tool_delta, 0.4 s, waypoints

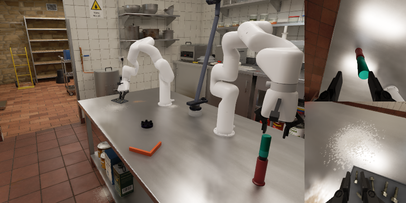R -293 527 1788, -16 72 -67, -93 13 36, 22. L 443 330 660, 0 100 0, -78 0 63, 56. Camera 584, -1 31 95, 100 2 0

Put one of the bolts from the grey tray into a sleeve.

R485503516499500500500 L500500500500500500500
